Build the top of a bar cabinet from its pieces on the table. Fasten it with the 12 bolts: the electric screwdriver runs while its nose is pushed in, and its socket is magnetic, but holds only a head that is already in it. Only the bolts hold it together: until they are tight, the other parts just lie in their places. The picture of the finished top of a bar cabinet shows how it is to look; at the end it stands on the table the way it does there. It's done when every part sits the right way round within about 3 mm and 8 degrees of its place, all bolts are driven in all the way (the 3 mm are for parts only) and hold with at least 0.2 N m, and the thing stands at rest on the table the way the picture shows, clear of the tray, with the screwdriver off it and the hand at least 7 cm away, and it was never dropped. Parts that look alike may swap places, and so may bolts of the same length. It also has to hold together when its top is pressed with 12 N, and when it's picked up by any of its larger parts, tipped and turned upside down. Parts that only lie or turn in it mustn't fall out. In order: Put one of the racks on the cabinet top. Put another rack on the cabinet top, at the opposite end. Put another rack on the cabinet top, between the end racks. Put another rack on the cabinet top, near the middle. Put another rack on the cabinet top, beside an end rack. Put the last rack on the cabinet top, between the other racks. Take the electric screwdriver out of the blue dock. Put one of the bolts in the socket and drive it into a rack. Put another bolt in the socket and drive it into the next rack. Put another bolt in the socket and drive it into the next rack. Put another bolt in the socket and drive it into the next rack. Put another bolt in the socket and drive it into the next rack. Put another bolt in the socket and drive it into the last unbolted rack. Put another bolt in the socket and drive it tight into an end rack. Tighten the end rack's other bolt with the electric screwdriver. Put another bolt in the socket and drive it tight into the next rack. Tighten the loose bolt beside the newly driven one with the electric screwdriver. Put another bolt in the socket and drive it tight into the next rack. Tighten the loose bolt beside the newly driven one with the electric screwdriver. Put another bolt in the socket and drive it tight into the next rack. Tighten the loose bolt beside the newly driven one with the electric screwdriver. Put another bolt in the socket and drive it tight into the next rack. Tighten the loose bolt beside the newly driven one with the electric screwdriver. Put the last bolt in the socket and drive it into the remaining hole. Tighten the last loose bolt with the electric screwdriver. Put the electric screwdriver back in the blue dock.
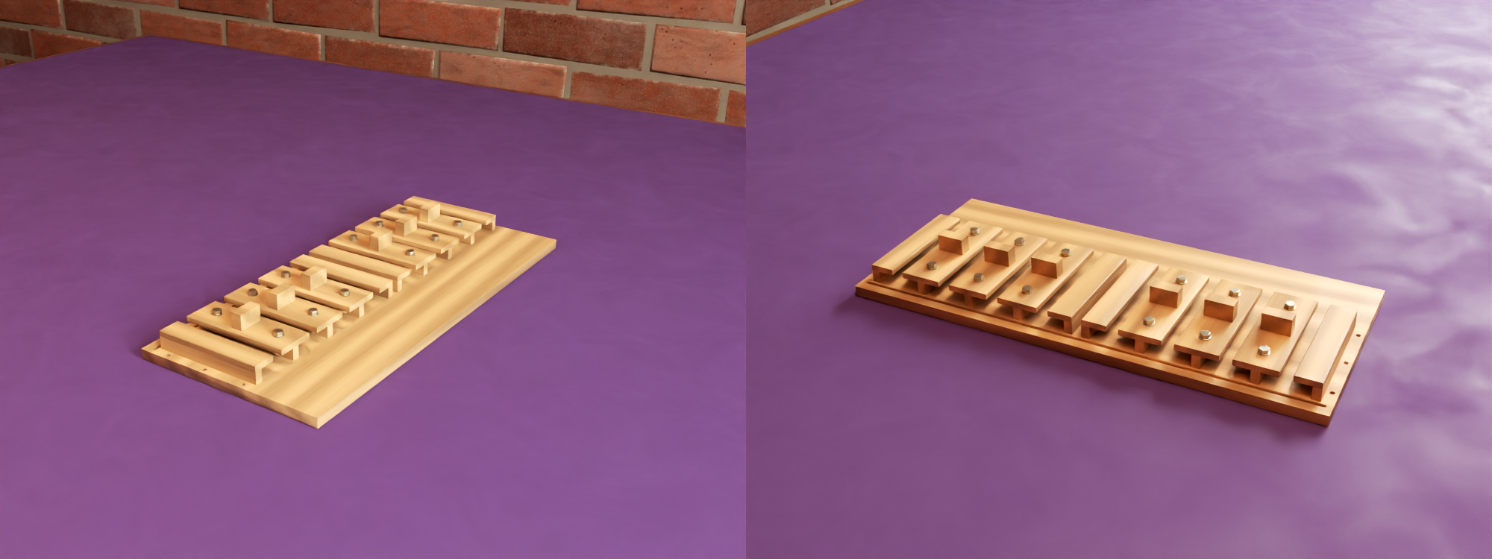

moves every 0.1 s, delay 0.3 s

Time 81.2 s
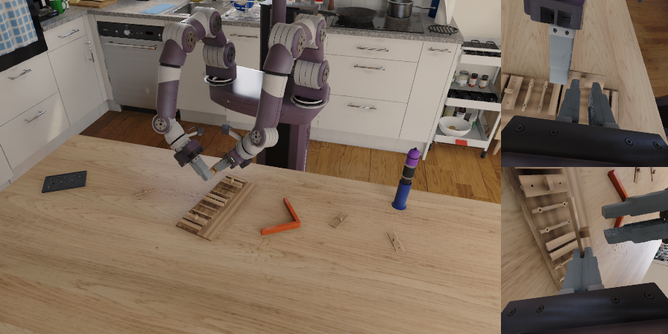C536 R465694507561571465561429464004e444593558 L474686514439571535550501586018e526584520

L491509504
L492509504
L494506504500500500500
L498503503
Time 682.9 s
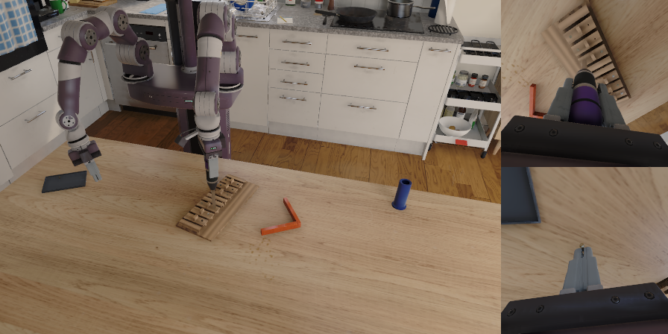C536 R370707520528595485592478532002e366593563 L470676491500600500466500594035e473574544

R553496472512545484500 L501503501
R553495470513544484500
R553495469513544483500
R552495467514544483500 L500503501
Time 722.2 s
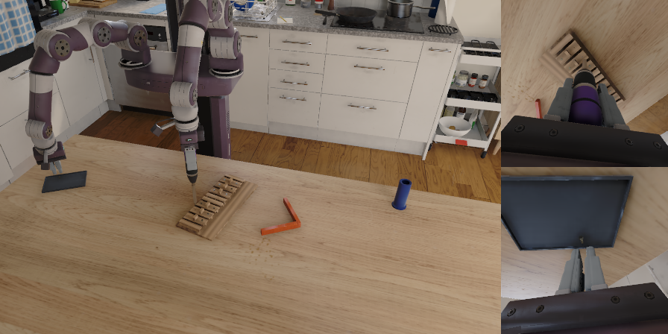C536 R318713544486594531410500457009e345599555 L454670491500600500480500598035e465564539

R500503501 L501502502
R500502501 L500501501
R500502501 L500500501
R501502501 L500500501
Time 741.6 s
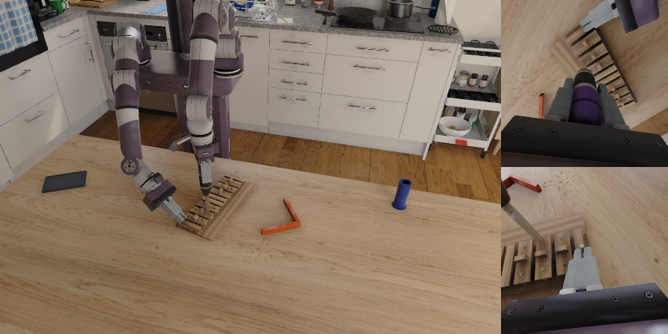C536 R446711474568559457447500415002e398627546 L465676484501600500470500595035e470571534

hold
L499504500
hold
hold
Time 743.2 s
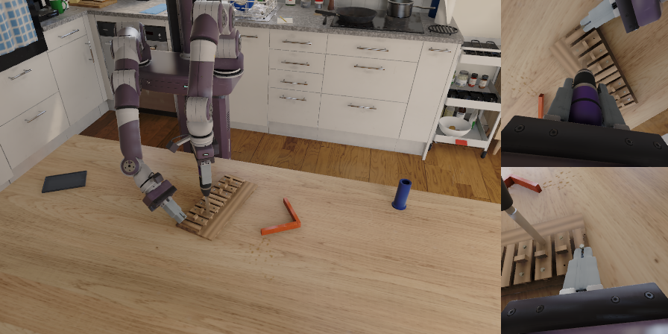C536 R446711474568559457447500415002e398627546 L465677484501600500470500595035e470571533

hold
hold
hold
hold
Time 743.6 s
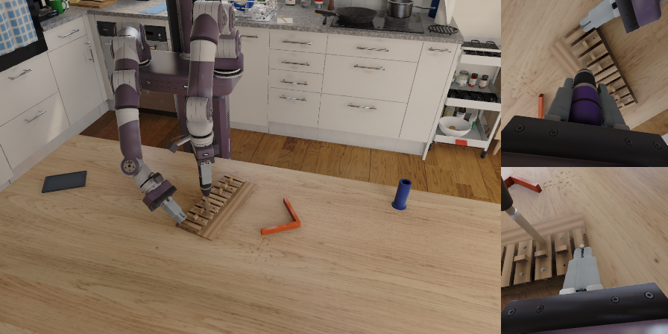C536 R446711474568559457447500415002e398627546 L465677484501600500470500595035e470571533

hold
hold
hold
hold
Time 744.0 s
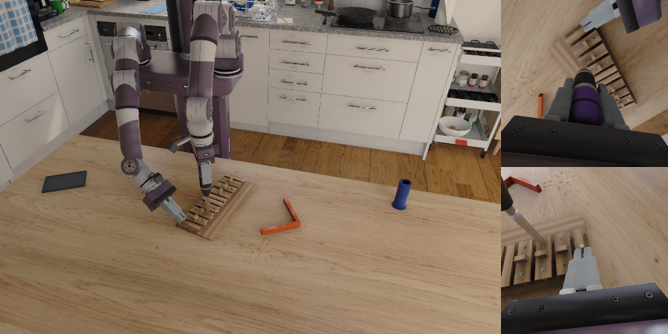C536 R446711474568559457447500415002e398627546 L465677484501600500470500595035e470571533

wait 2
L499500501
L499495501
L498488503500500502500
L496481505500500504500
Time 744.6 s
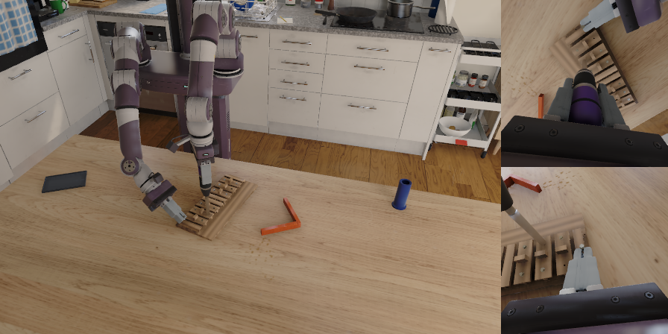C536 R446711474568559457447500415002e398627546 L465676484501600500470500595035e470571534

L493477509500501506500
L492481513499502507500
R499504502 L490486515499502509500
R499501502 L487489517499502511500
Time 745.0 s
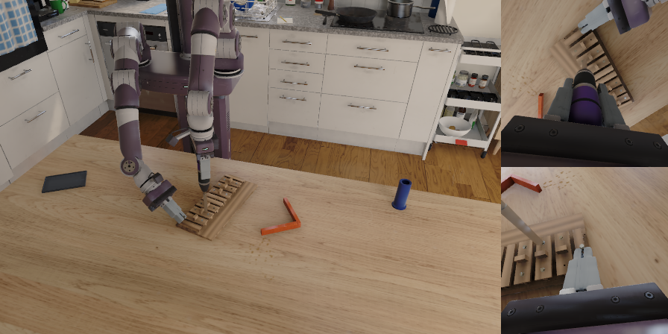C536 R446711474568559457447500415002e398626546 L464670486496600500471499596035e471566537

R496494505501500502500 L486492518498503511500
R491486509500499503500 L485493520498503511500
R485480513500498504500 L484494522498503512500
R480481518501496507500 L484494523498503512500
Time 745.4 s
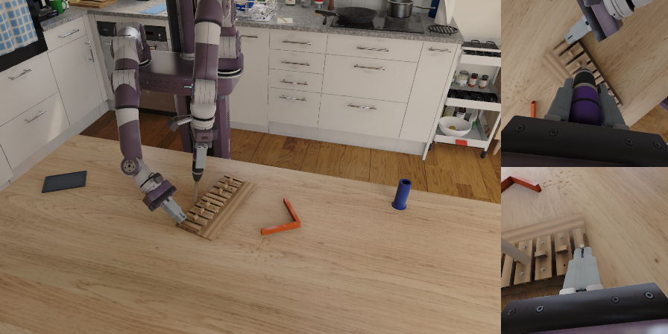C536 R446710475567561458447500415002e398624546 L459667492481598498474498597035e473560542

R475485522501494510500 L485495522498503512500
R470489525502492513500 L485496521498503512500
R465493528503489516500 L484497521498503512500
R460497530503487518500 L483497521498503512500
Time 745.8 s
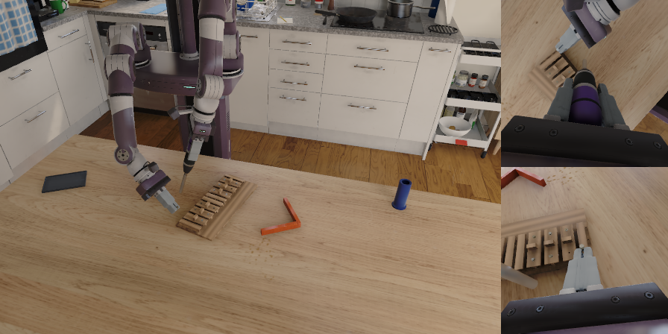C536 R438703481563567461451495413002e396609545 L453665501465594496479497598035e475557547

R459499532504486519500 L483498521497503512500
R459499533505486519500 L484499521497503512500
R460499533505485519500 L484500520497502511500
R460500533506484518500 L483501519497502511500
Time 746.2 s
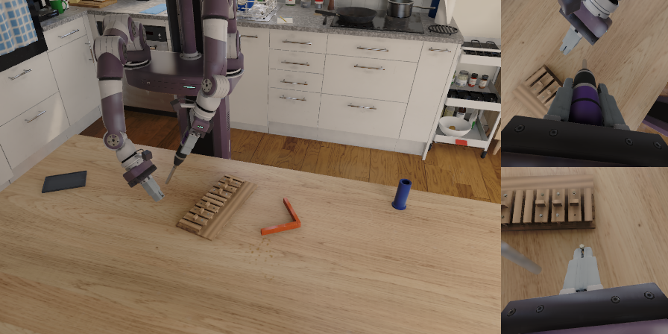C536 R423702493551582473469488406002e390596547 L446665509450586494484497599035e476557550

R461501532507485517500 L483503517498502510500
R463500529507486515500 L483504514498502509500
R469500525506487513500 L484505511498502507500
R475500521506490510500 L486505509498501505500
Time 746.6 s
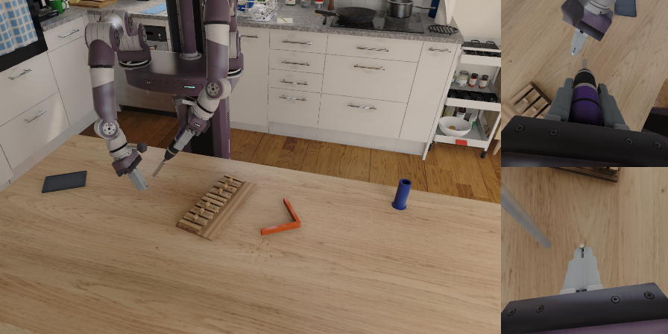C536 R406702506533594488492490401002e386588548 L439666516437577493487499599035e476559552

R482500516505493508500 L488504507499501504500
R488500512503495505500 L490504505
R493500507502496503500 L493504502500500502500
L495504502
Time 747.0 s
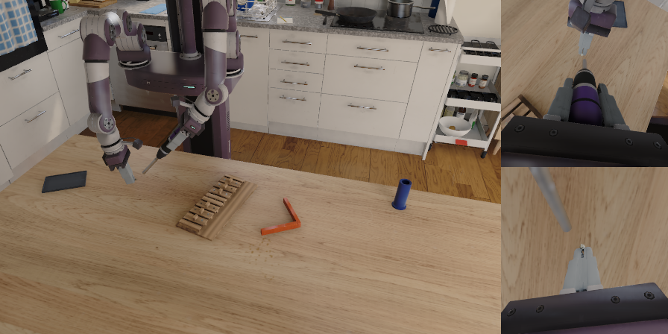C536 R396702514520598500508498400002e385584548 L433669520431572492489500599035e475563551

hold
L499499501
hold
hold
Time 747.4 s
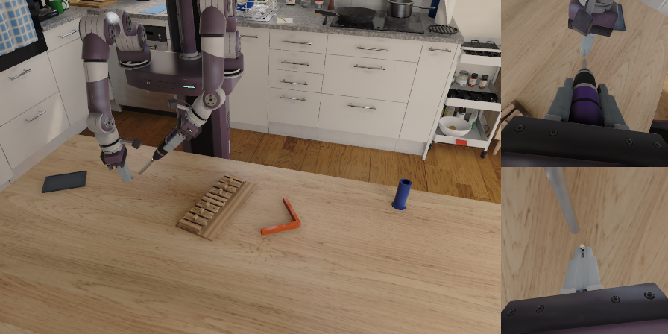C536 R394702515517598502512500401002e384584548 L430671520430571492489500599035e473565550

hold
R500499501
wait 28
R506497503
R514495505
R513494505
R508495503
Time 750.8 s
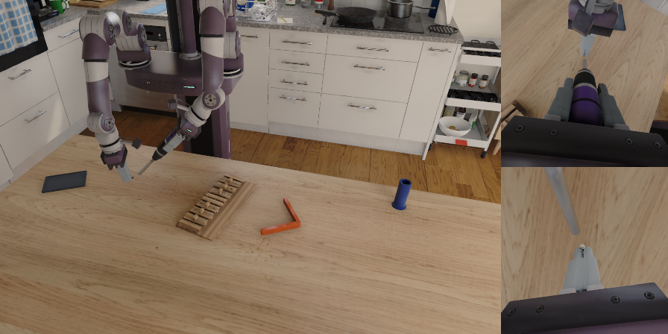C536 R394702515517598502512500401002e385584548 L430671520430571492489500599035e473565550

R503495501
R502496500
R502498501
R503499502
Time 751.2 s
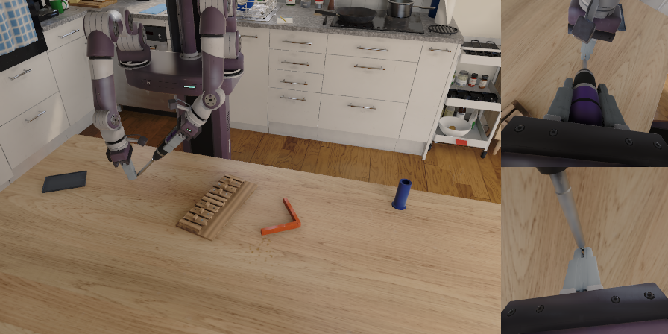C536 R399700517517599502512500401002e388582549 L430671520430571492489500599035e473565550

R502499503
R499497503
R498497502
R498497500
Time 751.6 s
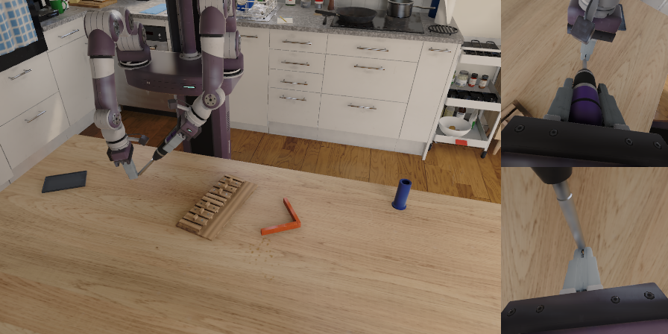C536 R400699517517599502512500401002e388582549 L430671520430571492489500599035e473565550

R499497498
R500498498
R501499499
R502500501
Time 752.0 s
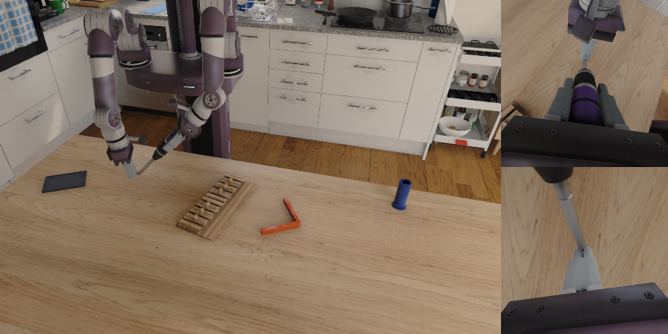C536 R399699517517599502512500401002e388581549 L430670520429570492489500599035e474565550

R502500502
R501499503
R500498503
R499497503
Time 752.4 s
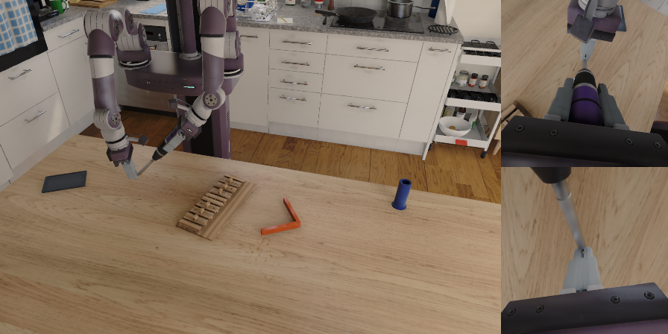C536 R399699516517599502512500401002e388582549 L430670520430571492489500599035e473565550

R499497501
R499497500 L499499501499500500500
R500497500 L500499501495504499500
R501498501 L500499501490510498500
